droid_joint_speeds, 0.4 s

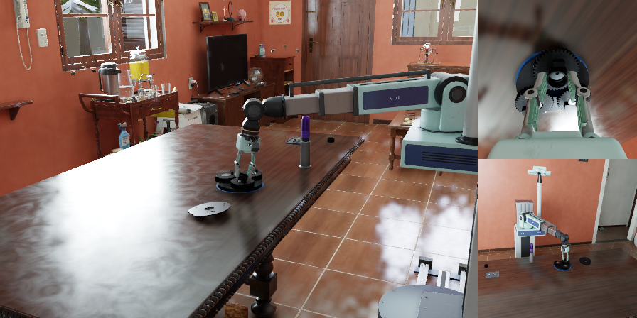R joints -26 86 89 97 1 -76 76, 660 310 62, 15 9 -99, 75 64 17, 33. Torso joints 605. Base. Camera -27 1755 578, 42 -86 -28, -90 -43 -2

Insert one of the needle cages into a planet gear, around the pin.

[-0.01, -0.02, -0.002, -0.002, -0.01, 0.03, 0.01, 0.75, 0.000, 0.000, 0.000, 0.000]
